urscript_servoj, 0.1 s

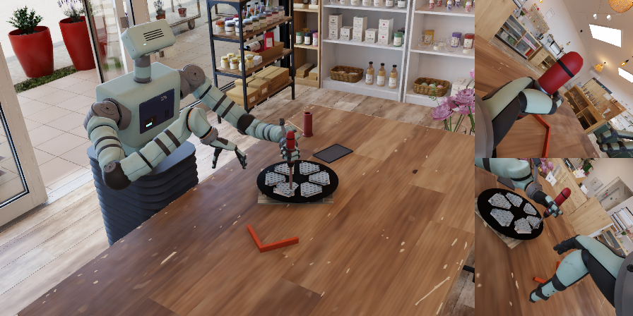R joints 71 49 -36 110 94 -101 60, 542 -100 217, 1 0 -100, 82 57 1, 81, tips 13 -11 103, 18 87 105, 3 89 105. L joints 51 26 -17 75 116 -43 42, 653 43 205, -9 -99 7, -99 9 8, 0, tips 29 -53 86, 16 -30 59, 4 -30 57. Torso joints 184. Base. Camera 1442 -1170 1007, -55 68 -48, 80 60 -7
servoj([1.2425, 0.8617, -0.6256, 1.9223, 1.6420, -1.7608, 1.0535]) # right
rq_move(0) # right
set_thumb([0.013, -0.011, 0.103]) # right
set_index([0.018, 0.087, 0.105]) # right
set_middle([0.003, 0.089, 0.105]) # right
servoj([0.8872, 0.4500, -0.2940, 1.3054, 2.0268, -0.7573, 0.7403]) # left
rq_move(255) # left
set_thumb([0.029, -0.053, 0.086]) # left
set_index([0.016, -0.030, 0.059]) # left
set_middle([0.004, -0.030, 0.057]) # left
set_torso([0.184])
set_base([0.000, 0.000, 0.0000])

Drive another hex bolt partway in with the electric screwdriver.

set_index([0.018, 0.089, 0.104]) # right
servoj([0.8917, 0.4468, -0.2877, 1.2935, 2.0460, -0.7801, 0.7264]) # left
set_thumb([0.028, -0.055, 0.085]) # left
set_index([0.018, -0.038, 0.047]) # left
set_middle([0.005, -0.038, 0.048]) # left
set_base([0.000, 0.000, -0.0001])
